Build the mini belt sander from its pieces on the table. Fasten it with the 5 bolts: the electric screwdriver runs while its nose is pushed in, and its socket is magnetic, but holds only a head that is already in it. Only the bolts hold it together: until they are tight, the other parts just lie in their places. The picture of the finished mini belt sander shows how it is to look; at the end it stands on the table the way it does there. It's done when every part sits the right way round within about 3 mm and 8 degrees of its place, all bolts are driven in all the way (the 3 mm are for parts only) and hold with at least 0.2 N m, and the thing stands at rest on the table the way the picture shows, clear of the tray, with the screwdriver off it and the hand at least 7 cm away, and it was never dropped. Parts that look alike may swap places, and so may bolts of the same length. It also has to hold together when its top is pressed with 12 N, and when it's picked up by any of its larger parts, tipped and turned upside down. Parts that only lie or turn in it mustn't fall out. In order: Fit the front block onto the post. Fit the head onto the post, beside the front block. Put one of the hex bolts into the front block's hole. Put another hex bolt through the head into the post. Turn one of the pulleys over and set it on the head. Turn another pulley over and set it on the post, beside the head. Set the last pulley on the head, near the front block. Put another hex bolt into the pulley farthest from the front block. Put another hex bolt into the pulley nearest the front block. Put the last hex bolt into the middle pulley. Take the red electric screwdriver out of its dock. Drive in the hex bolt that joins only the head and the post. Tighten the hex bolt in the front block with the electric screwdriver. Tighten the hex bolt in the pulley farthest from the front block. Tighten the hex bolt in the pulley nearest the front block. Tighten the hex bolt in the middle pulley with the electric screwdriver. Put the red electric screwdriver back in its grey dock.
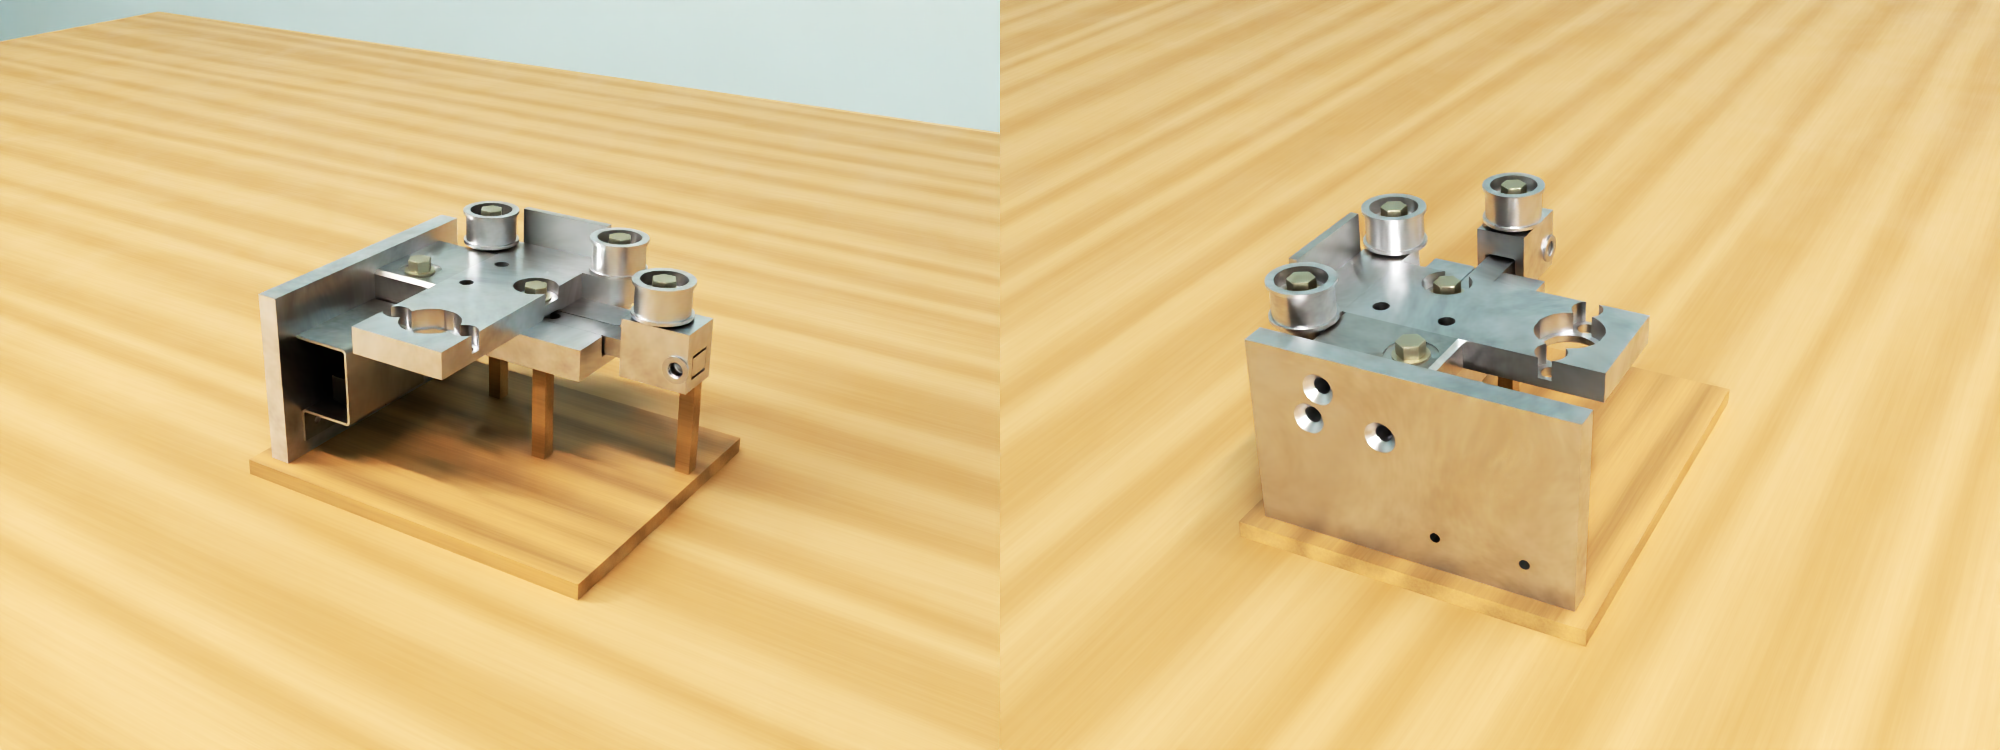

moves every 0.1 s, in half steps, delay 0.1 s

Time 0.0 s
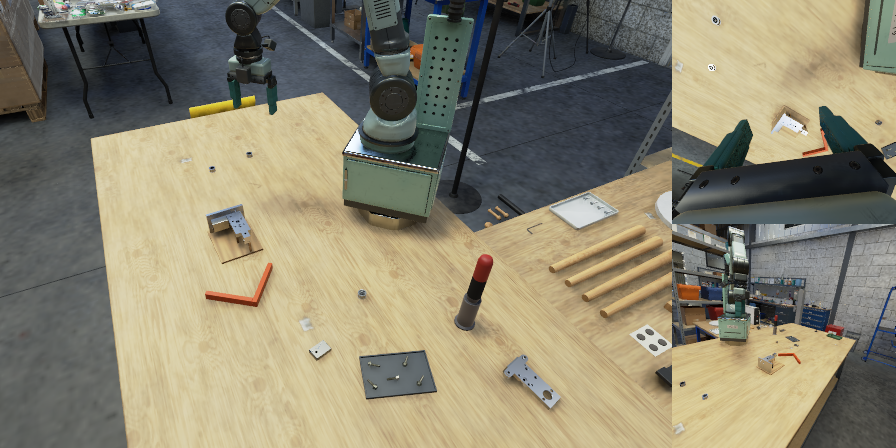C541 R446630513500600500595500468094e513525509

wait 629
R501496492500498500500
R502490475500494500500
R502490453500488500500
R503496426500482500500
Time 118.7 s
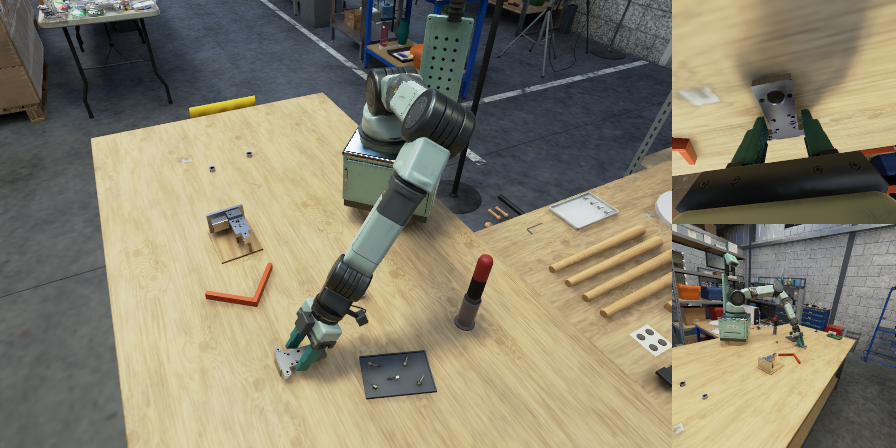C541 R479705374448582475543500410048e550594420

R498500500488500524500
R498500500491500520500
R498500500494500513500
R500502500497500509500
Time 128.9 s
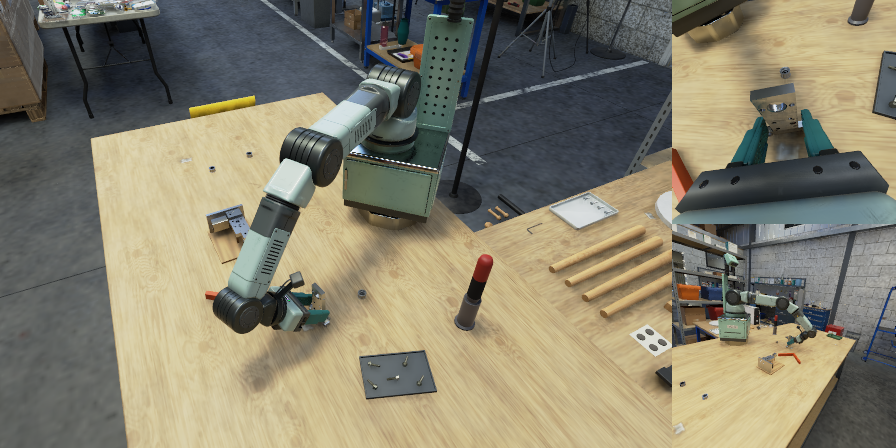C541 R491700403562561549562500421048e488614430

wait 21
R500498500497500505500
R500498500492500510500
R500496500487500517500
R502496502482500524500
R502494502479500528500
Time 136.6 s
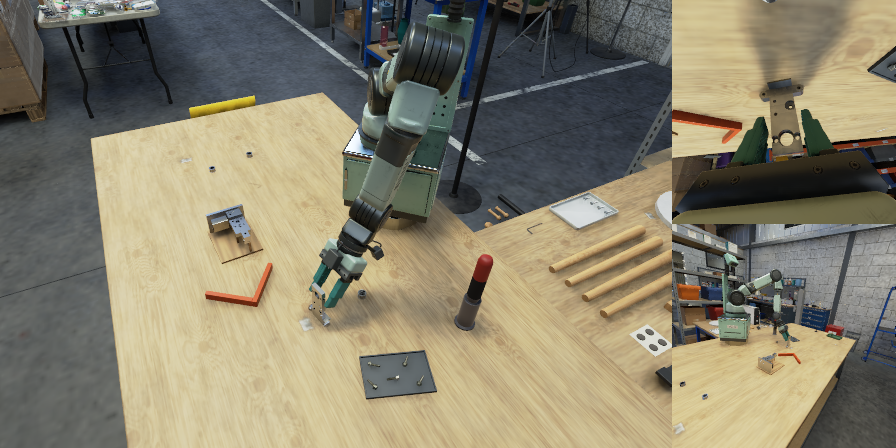C541 R492693404455582464562500422048e538566431

R500500500500500500460
R500500500500500500490
R500500500500500500490
R500500500500500500490
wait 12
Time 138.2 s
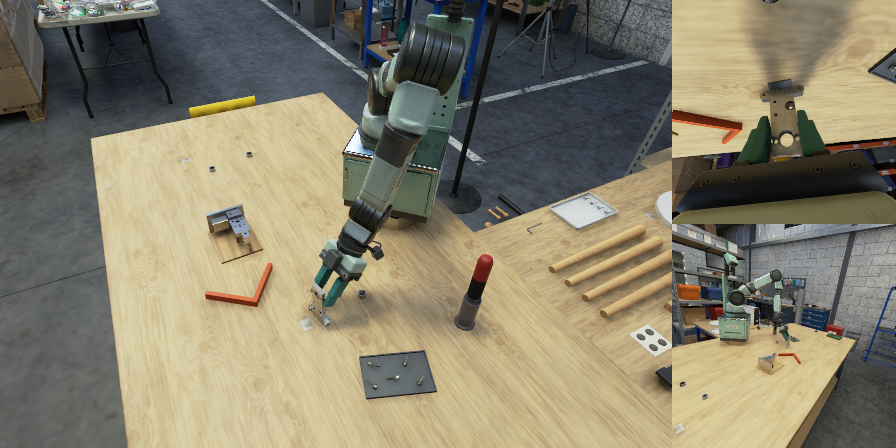C541 R492693404455582464562500422037e538566430

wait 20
R500492500
R500476500
R494462503502500498500
R480454512506502491500
R461454519511502484500
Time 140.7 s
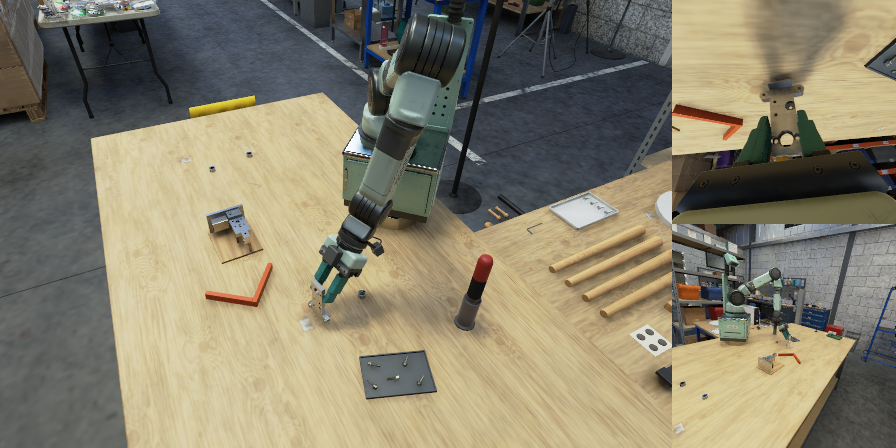C541 R492688405456583465562500422037e536559435

R443466524518504476500
R433476526521504472500
R427484533523504470500
R426488540523504470500
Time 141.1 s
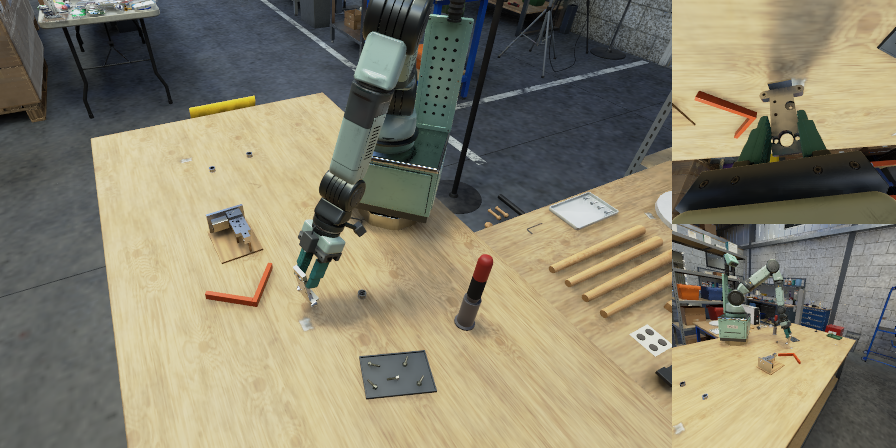C541 R480681410471593478560500420037e516551445

R430494541521504470500
R432496542521504470500
R435498548523504470500
R440498549523504470500
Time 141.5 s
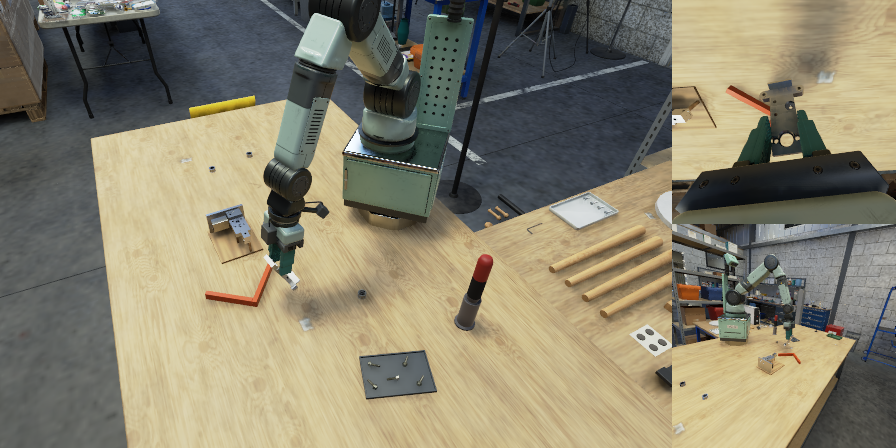C541 R465680420492600494557500418037e497552453

R438498552521504468500
R438498554521504468500e435540511
R441496557521504468500
R445498558521504470500
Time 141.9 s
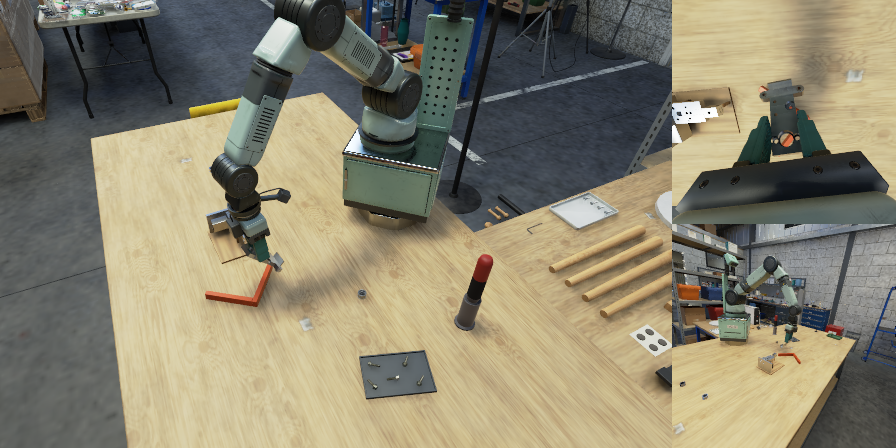C541 R453680430515598509555500417037e483560456

R446500562523506468500
R450502562521504468500
R452504563521504468500
R455508567521504468500
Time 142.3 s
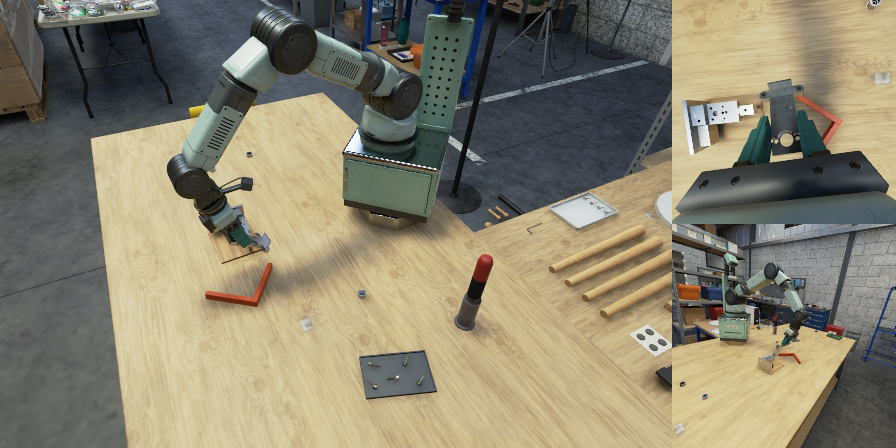C541 R442680443537590523552500415037e470573459

R456512573521504468500
R460512572519504468500
R462516570519504468500
R465520565519504470500
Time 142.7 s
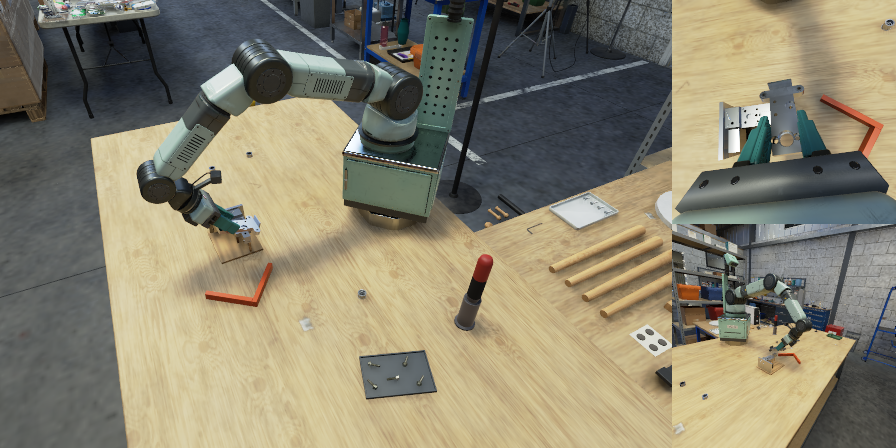C541 R433682458558575533550500413037e458592464

R474522557516504473500
R482524546513502479500
R490524526506500487500
R497522515505500493500
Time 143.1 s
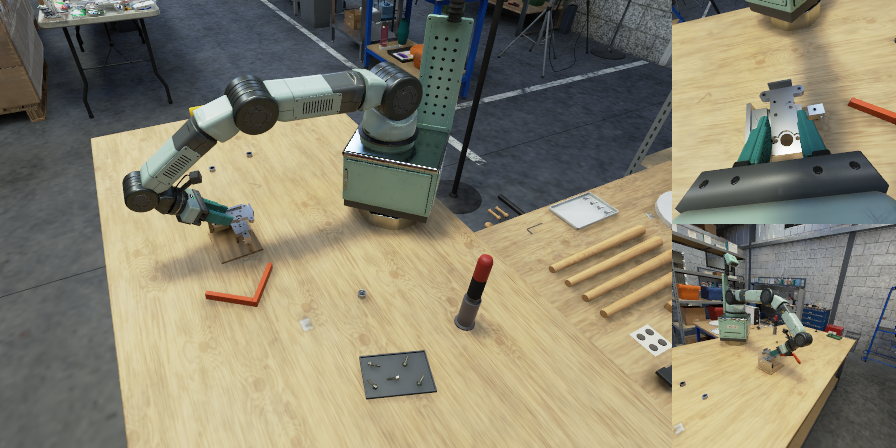C541 R428687469570560538548500412037e452611469

hold
hold
hold
R500500500
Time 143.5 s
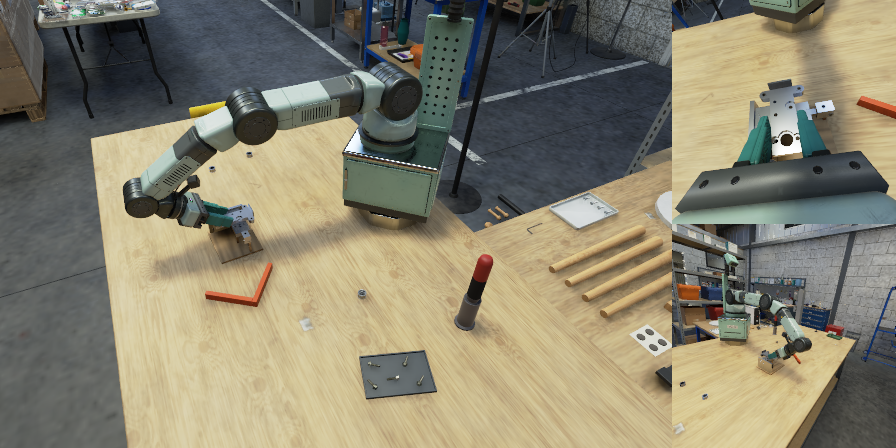C541 R427689470571558539548501412037e452613470

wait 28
R500502500500500498500
R500506500
R498510500
R498512500
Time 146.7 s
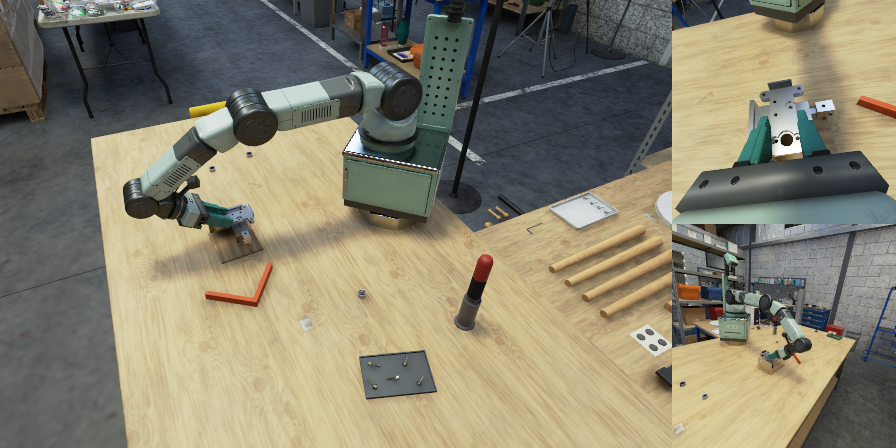C541 R427690470572558539548500412037e452615470

R498510500
R498508500
R498508500
R500510500
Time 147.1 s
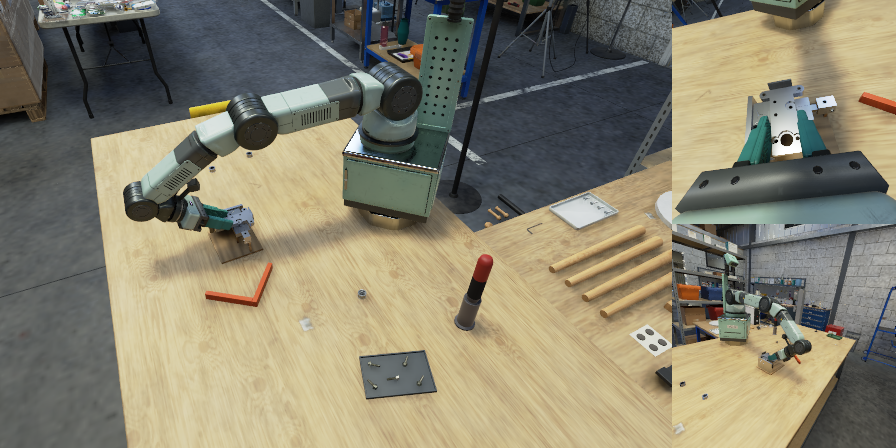C541 R427692470572558539548500412037e452618471

R500508500
R500506500
hold
R500500500500500500500
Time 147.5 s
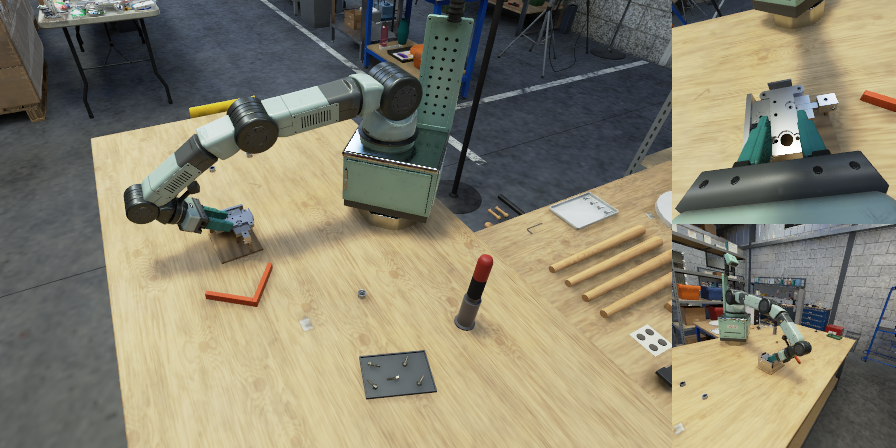C541 R427693470572557539548500412037e452620471

hold
hold
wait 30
R500500500500500500514
R500500500500500500506
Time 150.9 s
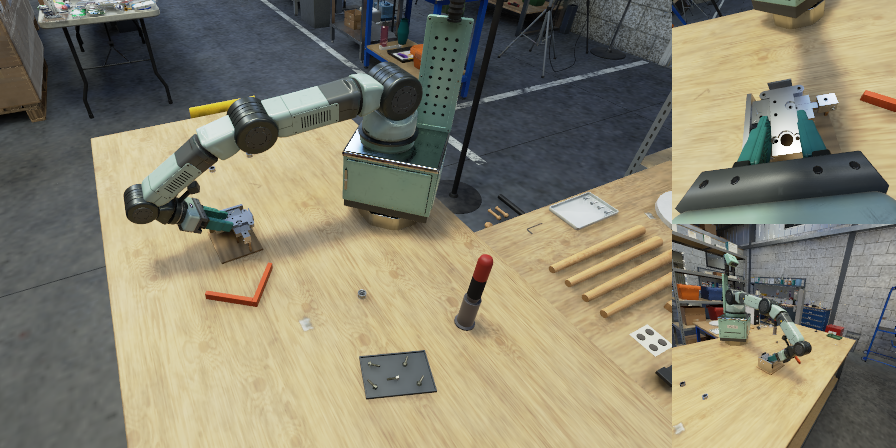C541 R427693470572557539548500412037e452619471

hold
hold
hold
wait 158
R500492500
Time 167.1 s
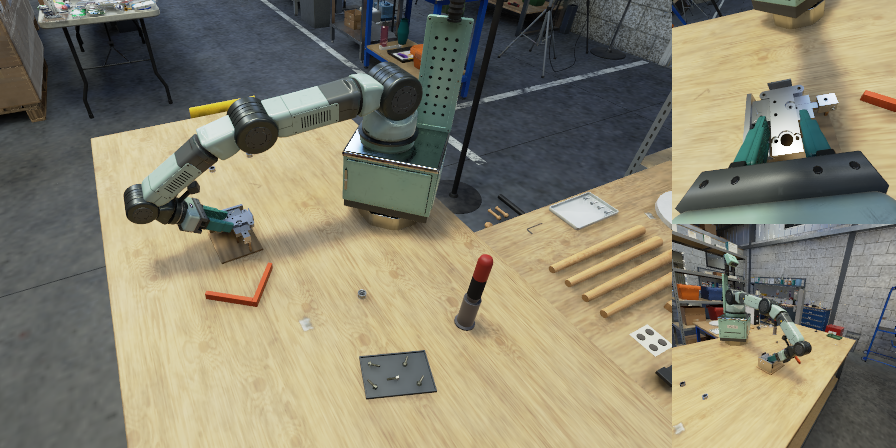C541 R427693470572557539548500412043e452619471

R500480500
R498466500
R498456498
R512458486500502500500
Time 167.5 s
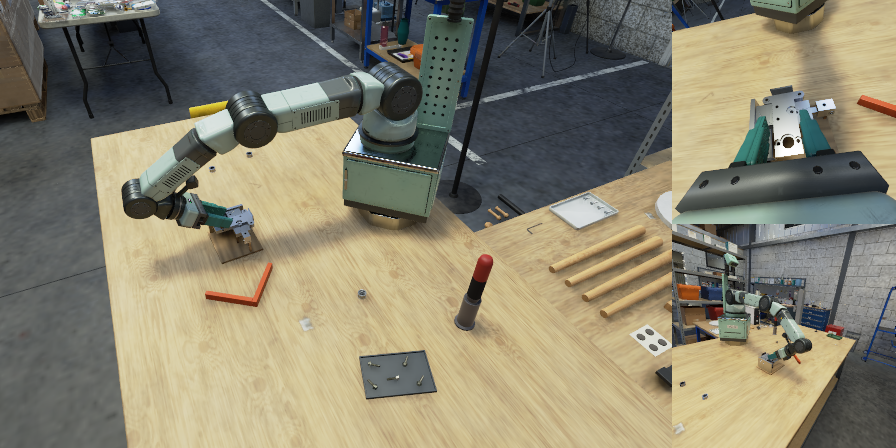C541 R427687470572557539548500412043e452613470

R531466468500506500500
R553476446502510498500
R569482431502512498495
R578490423502514498500
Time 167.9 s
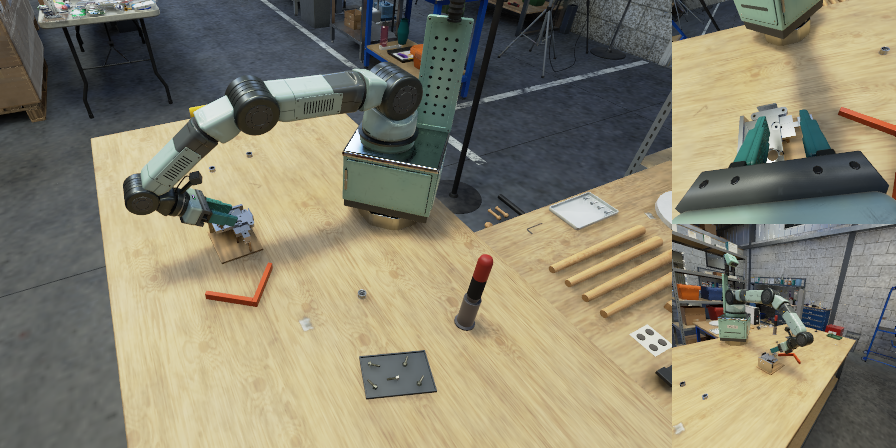C541 R436681460575557535542500409043e455603465

R579492421502514498491
R579496421501514496500
R579496417501514496497
R574498422500514498500
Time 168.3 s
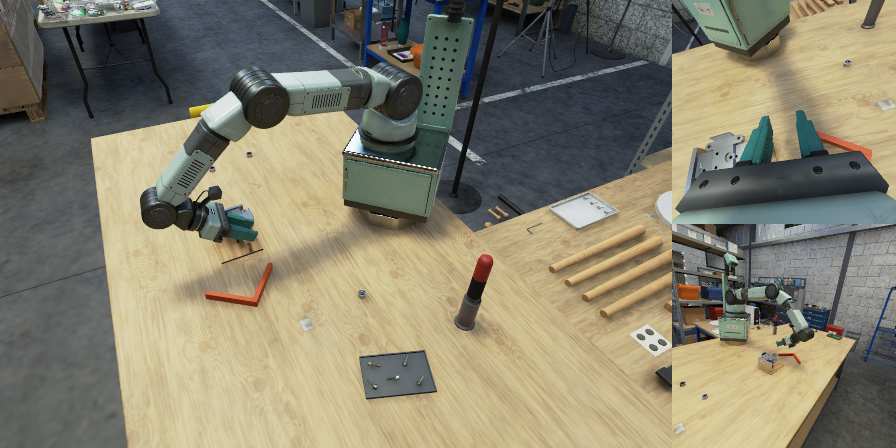C541 R453680444579555528533501406031e461596457

R576498424500514498500
R574500426499516496500
R576504422501516496493
R575508420502514498500
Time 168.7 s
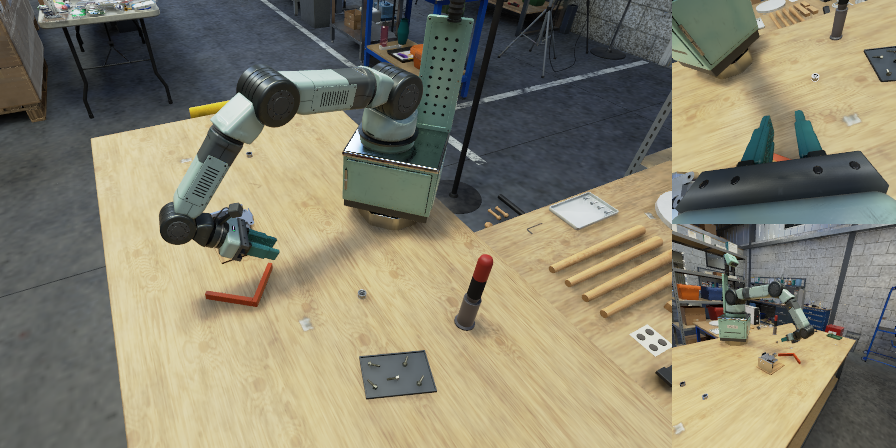C541 R468680427583553520523500403024e467593451

R577510419500514498500
R579510419499514496500
R576508422499514496492
R576508422500514498500
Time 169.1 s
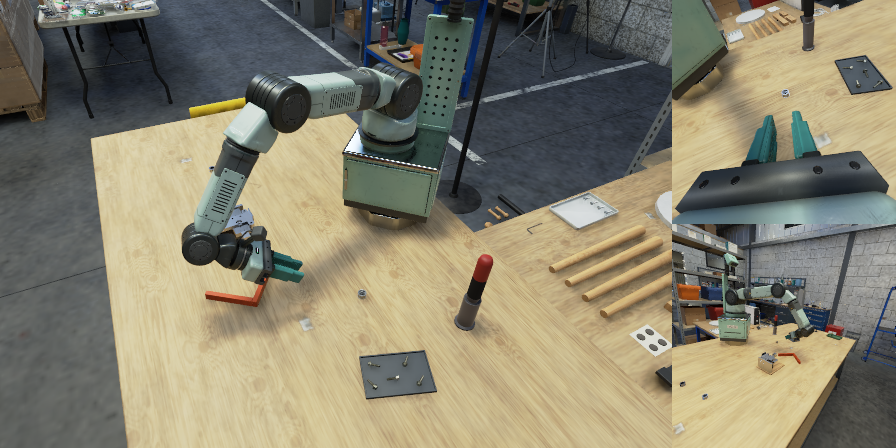C541 R484682410585551512514500401016e473593444

R578510421500516498500
R578514421500516498500
R575516420499514496500
R573522420499514496500
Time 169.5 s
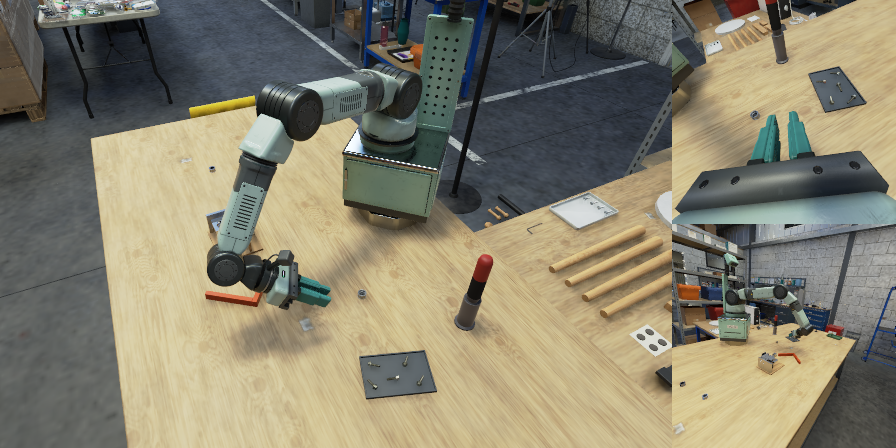C541 R500685394587549503503500400016e479596438

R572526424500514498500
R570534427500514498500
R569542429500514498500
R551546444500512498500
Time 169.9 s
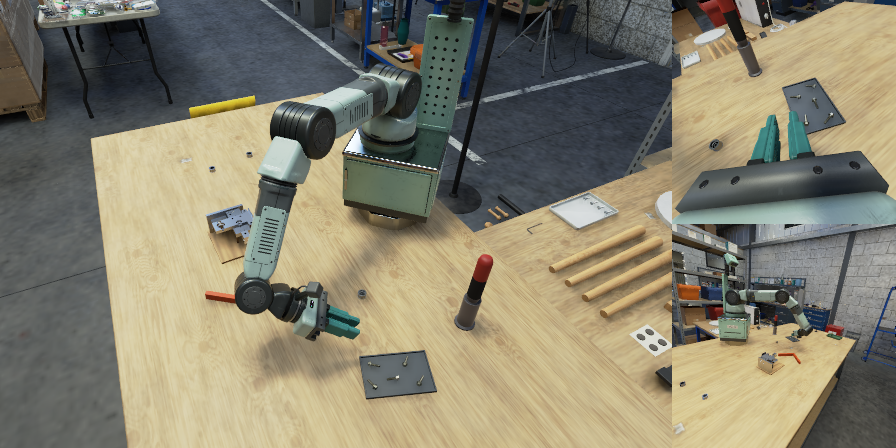C541 R515692378588548495494501400016e486604432

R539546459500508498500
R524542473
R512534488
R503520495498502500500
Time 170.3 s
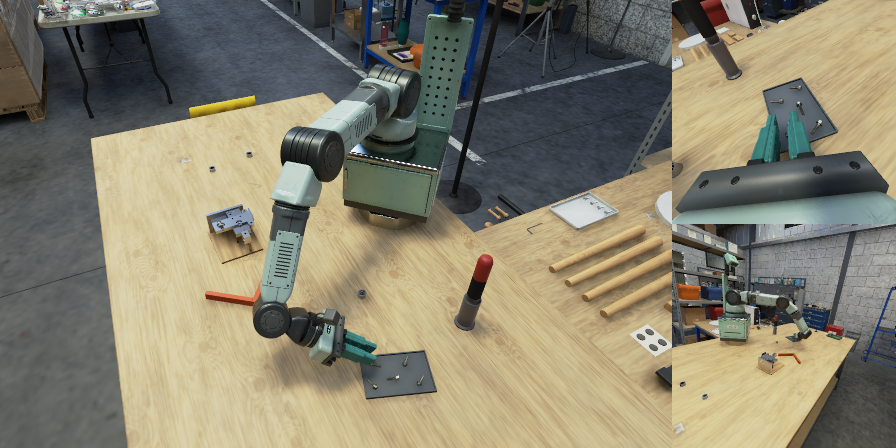C541 R521700372588547492490501400016e489614429

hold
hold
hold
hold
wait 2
